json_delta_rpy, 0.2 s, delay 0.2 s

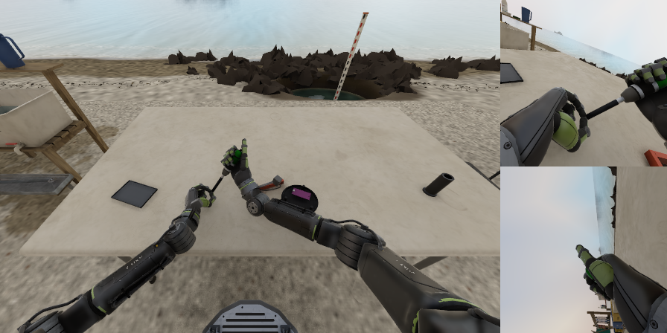R 569 89 212, 18 67 72, 98 -3 -21, 0, tips 67 94 80, 22 47 83, 5 36 71, -11 35 70, -28 43 74. L 509 144 42, 64 -57 -52, -72 -68 -14, 0, tips 18 -41 106, 20 -53 107, 7 -45 63, -10 -43 56, -22 -42 51. Base. Head 0 45. Camera 104 1 592, 71 0 -71, 0 -100 0

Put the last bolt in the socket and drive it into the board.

{"right": {"position": {"x": -0.6, "y": -0.4, "z": -0.6}}}
